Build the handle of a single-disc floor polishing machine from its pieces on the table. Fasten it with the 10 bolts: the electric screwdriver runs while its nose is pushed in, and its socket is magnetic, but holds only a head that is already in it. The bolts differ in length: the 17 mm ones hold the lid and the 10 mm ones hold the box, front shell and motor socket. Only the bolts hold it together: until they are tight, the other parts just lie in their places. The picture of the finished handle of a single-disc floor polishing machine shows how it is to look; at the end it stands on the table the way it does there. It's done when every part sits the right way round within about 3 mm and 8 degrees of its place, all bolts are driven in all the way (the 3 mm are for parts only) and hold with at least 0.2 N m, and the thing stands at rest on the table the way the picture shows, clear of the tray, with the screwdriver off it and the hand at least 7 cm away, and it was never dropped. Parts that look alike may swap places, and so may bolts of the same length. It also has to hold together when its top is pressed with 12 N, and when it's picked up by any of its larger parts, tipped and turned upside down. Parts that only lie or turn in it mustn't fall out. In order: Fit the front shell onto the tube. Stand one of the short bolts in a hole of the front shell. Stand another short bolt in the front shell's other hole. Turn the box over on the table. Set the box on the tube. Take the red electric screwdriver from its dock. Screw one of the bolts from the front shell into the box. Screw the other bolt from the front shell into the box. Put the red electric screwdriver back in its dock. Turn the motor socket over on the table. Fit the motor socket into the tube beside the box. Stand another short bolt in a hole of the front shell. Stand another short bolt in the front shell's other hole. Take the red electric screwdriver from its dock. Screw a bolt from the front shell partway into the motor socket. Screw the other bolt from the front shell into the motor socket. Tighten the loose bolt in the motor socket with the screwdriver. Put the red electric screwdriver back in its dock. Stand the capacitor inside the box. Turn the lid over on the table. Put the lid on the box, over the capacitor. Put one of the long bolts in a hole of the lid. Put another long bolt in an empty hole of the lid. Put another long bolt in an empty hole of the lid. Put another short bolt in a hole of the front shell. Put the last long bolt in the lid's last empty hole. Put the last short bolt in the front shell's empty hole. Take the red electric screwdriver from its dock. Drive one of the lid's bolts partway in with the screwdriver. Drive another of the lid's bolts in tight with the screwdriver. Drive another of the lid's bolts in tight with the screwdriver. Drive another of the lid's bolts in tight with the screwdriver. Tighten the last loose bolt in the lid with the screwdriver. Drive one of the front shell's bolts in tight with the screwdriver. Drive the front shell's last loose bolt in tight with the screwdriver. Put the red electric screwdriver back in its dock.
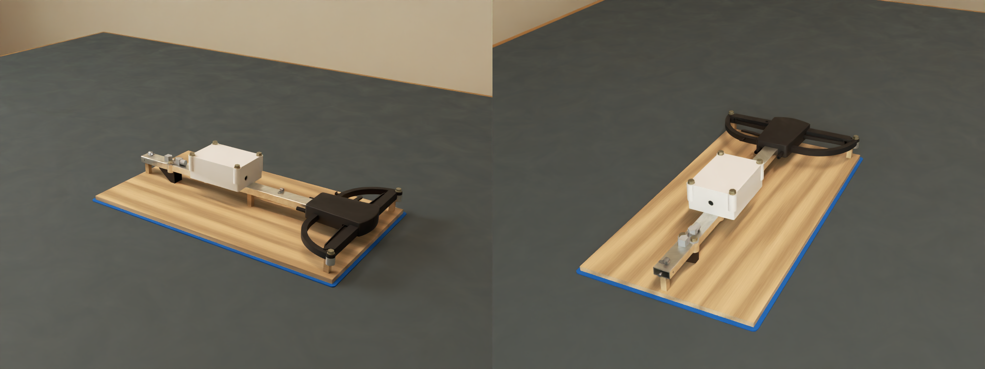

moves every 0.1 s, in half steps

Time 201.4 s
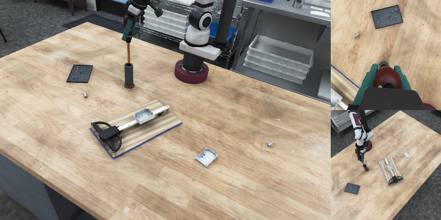C541 R471617489467594508531502595032

hold
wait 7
R499500498
R499506498
R500514500
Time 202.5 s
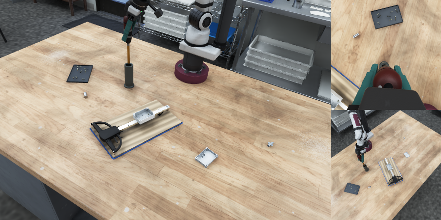C541 R471618488467594508531503595032

R502524499
R502534499
R502544499
R502548499
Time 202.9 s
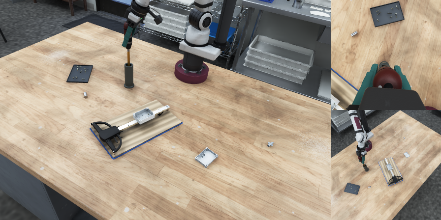C541 R471625488467594508531502595032

R502550499
R502552499
R503550501
R503546501
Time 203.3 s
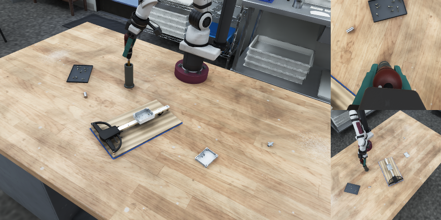C541 R471637488467594508531503595032

R501542502
R498536501
R500526500
R501516497
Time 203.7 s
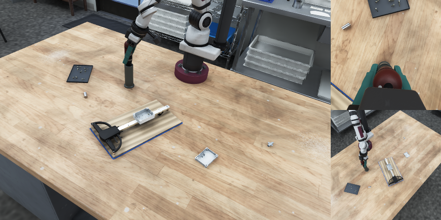C541 R471645488467594508531503595032

R499508498
R500504500
R500502500
R500502500
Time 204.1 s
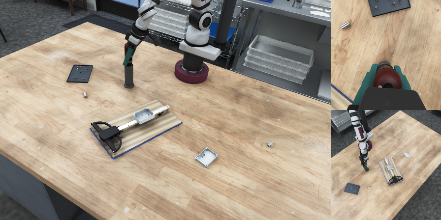C541 R471646488467594508531503595032

hold
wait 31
R500502500501500502524
hold
hold
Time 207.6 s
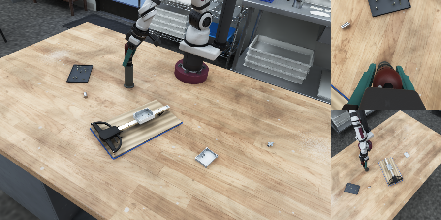C541 R471646488466594508531503595048

hold
hold
hold
R502498499
R507496496
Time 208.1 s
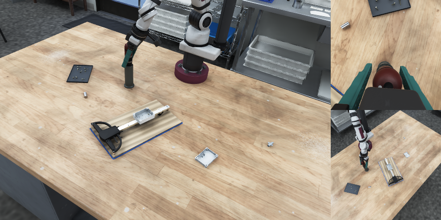C541 R471646488466594508531503595056

R515494493
R523492493
R529490493
R533488492
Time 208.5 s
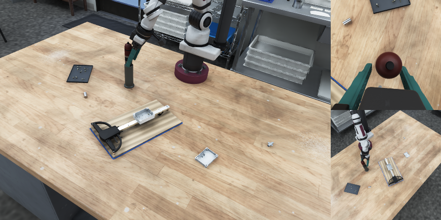C541 R476644486466594508531503595056

R538486488
R542484487499500498500
R534482489499500498524
R519478494499498498500
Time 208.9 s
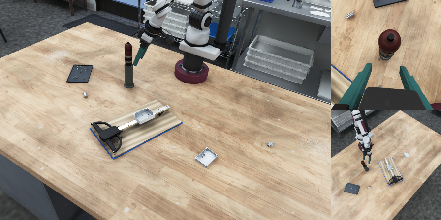C541 R484640484466594508531503595057

R515478489500486494500
R523484474498468488500
R540496456498446482500
R554506441498428475500
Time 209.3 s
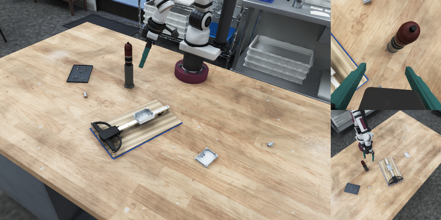C541 R490638478474596499503502600080

R567512432502418472500
R570514429505414471500
R574514430510414472500
R577514431512414473500
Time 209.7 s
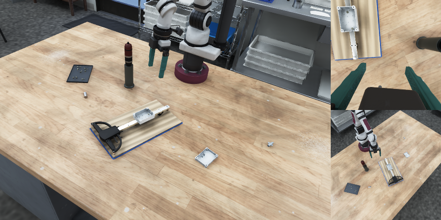C541 R504640464495600496445500584080

R579516433515412476500
R581514430519412479500
R582514429522414483500
R586518433525414486500
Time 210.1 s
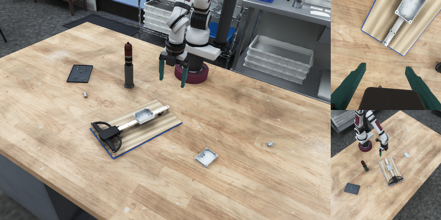C541 R519643450505599513407500536080

R590520433526414490500
R591520435525414494500
R593520437527414500500
R594520440527414504500
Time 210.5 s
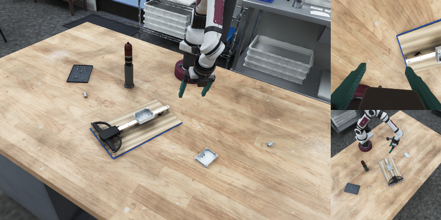C541 R538646436491594534403500474080

R595518442523416507500
R599518443521416512500
R600518445519416515500
R601518447516416518500
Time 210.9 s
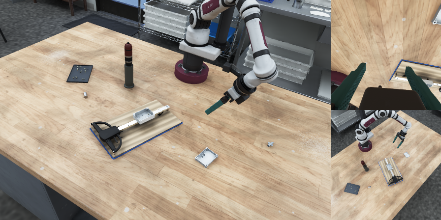C541 R558649423460585535436501423080

R602518451513418521500
R603514454509418522500
R606514458505416523500
R605514460502416525500
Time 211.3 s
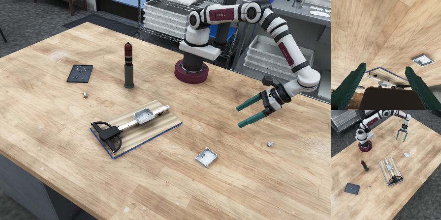C541 R580652413433574508490501401080

R605514462496416527500
R608512463491416526500
R605512466491418524500
R600512472488422521500
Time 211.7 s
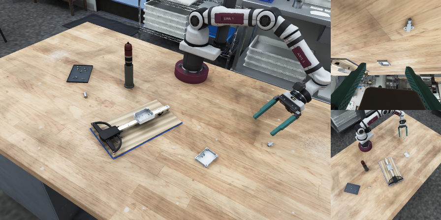C541 R603654406429560464546501411080

R584516479488434516500
R563526486489452512500
R539530492493470504500
R517528495496486501500
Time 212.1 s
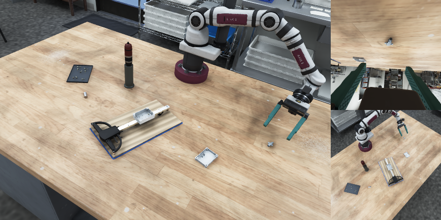C541 R615659403439552440570500429080

R506520498
hold
hold
hold
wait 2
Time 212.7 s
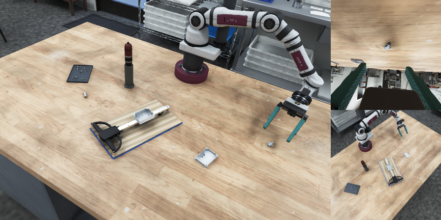C541 R615660403440552440571500429080

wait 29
R500500500500500500460
R500504500500502500460
R500510500500504500460
R500518500500508500460
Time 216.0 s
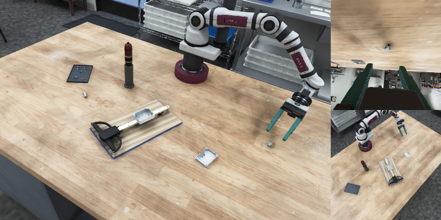C541 R615662403438552441569500428046

R499522498500512500465
R499528498500516500500
R499532498500520500500
R500532500500516500500
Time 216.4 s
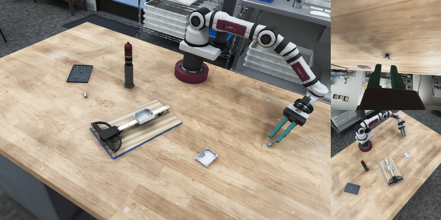C541 R615668403431552450559500419018

R500524500
R500518500
R501514497
R502512499
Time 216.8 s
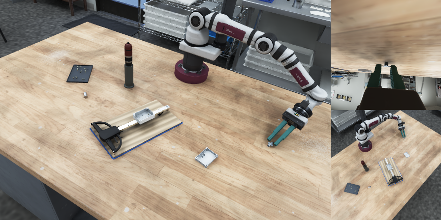C541 R615672403430552450558500419018

R500508500
hold
hold
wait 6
R500500500500500500497
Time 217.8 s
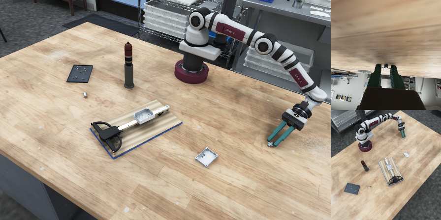C541 R615672403431552450558500419018

R500500500500500500496
R500500500500500500508
R500500500500500500497
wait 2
R500500500500500500508
hold
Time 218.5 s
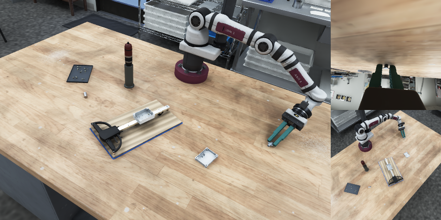C541 R615672403431552450558500419014

hold
R500500500500500500497
hold
R500500500500500500497
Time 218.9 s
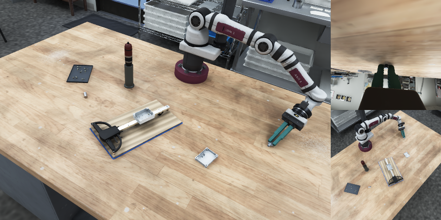C541 R615672403431552450558500419008

hold
hold
hold
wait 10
R500496500
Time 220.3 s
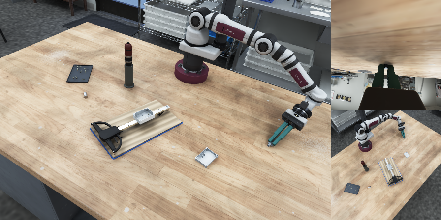C541 R615672403431552450558500419006

R500484500
R500474500503500495500
R501470502513502481500
R499472504524504465500
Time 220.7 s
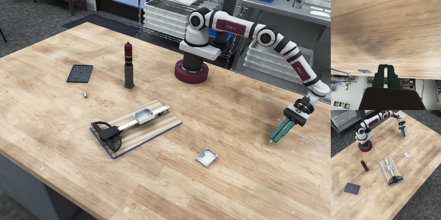C541 R615667403435561454558500419006

R498482507540504447500
R496490508552506433500
R497494509556506425500
R499494509555506422500
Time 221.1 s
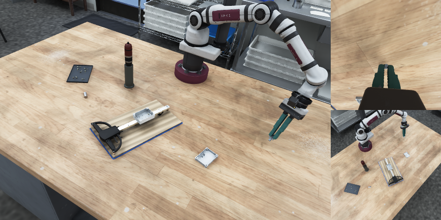C541 R614666405472595484556502417006

R501496508553506422500
R500498506552506420500
R499502504550506421500
R499502504548506422500
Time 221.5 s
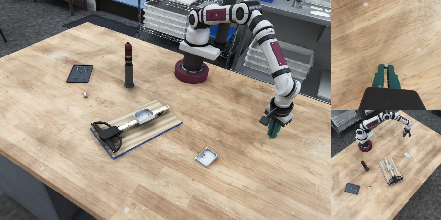C541 R613667406526594520553503415006

R499504504545506425500
R499506504541504430500
R500508506532504443500
R499510504523504459500
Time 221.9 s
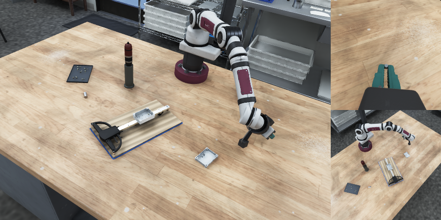C541 R614669408563566540552503414006

R501514502514502477500
R501516502505500490500
R501514502
R500510500
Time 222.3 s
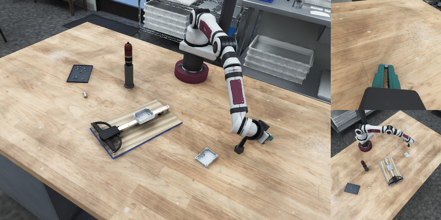C541 R614672408568560542552502414006

R500508500
R502506499
R502506499
R500504500
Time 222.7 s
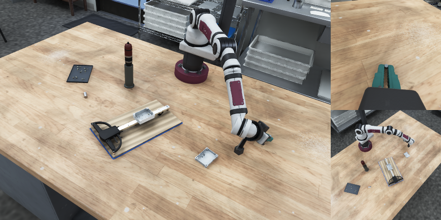C541 R614672408568560543552502414006

R496506499
R493506498
R492508496497500505500
R492508496494500513500
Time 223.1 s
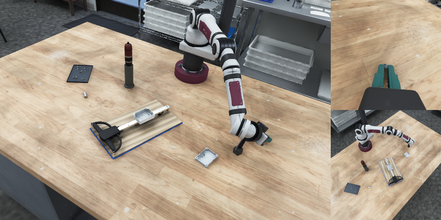C541 R613673407567561542551502414006

R495508497489500518500
R495508497486500523500
R495506497486500528500
R493506498483500531500
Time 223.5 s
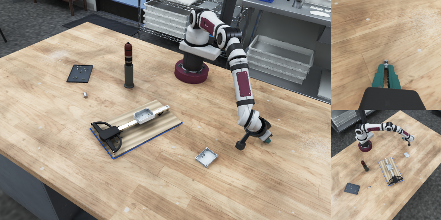C541 R611674407556575535551502414007

R495506497479500534500
R495506497480500536500
R495506497481500538500
R495506497478498536500
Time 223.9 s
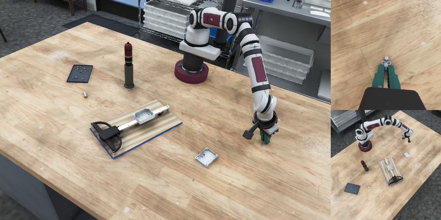C541 R610675406534591522550502413007

R496506499480498536500
R496506499482500535500
R498506501483500533500
R498506501484500528500
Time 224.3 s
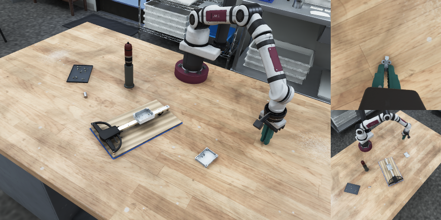C541 R609675405511599509550502413007

R500506500486500523500
R500504500490500520500
R501504502492500515500
hold
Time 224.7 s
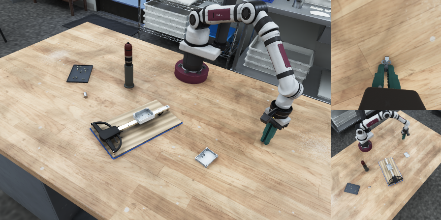C541 R609675405499600501550501413006

R501504502499500503500
R501504502
hold
hold
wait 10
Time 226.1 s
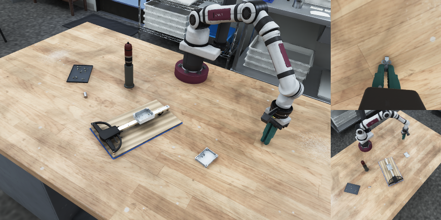C541 R609675405499600501550501413006

hold
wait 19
R499504503501500502512
hold
hold
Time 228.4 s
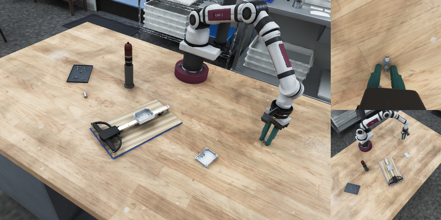C541 R609675405498600500550501413018

R500502500
hold
R500500500
R500498500
R500492500
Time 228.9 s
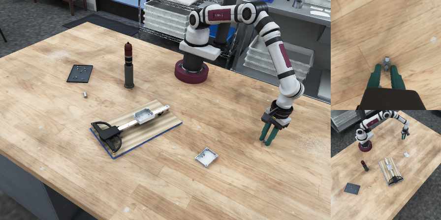C541 R609675405498600501550502413018

R499486498
R499482498
R500480500502500499540
R501484502502508499540
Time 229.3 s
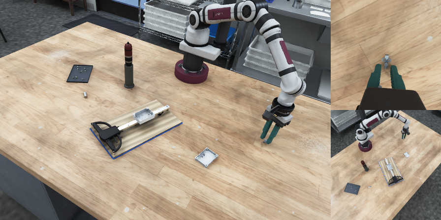C541 R609672405498600501550502413022

R502492499500520500540
R503496501500538500540
R503494501500554500529
R503490503500572500500
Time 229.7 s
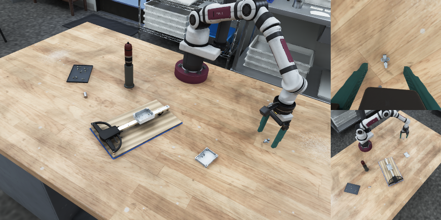C541 R609670405499600502526502403080

R505488503500586500500
R505486503500592500500
R505486503500594500500
R505488503502592499500
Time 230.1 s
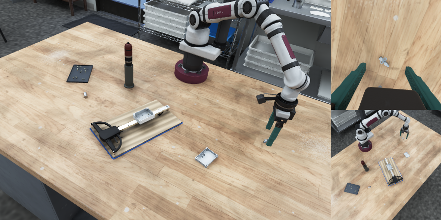C541 R609667407500600502462502407080

R505490503502586499500
R503492503500572500500
R501494504500558500500
R501496502500540500500
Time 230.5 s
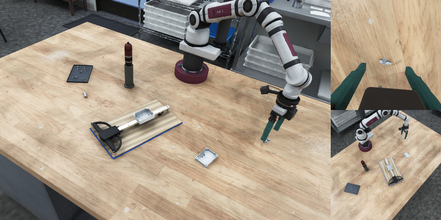C541 R610666409501600502420502440080

R502498499500526500500
R502498499500514500500
hold
hold
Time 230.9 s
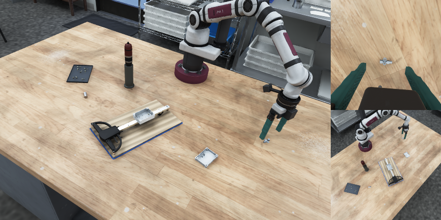C541 R610665409501600502413502451080

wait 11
R500502500500500500497
R500508500
R500512500
R500516500
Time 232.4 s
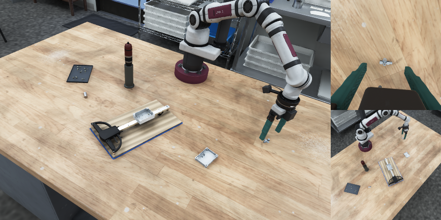C541 R610667409501600502413502450077

R500520500500500500497
R500526500
R500526500500498500497
R500520500
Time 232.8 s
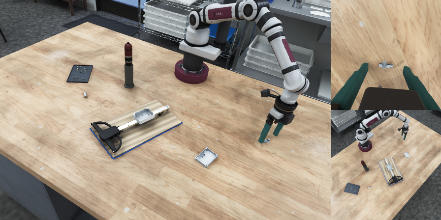C541 R610672409501600502413502450071

R500516500500500500497
R500514500
R500510500500500500497
R500508500
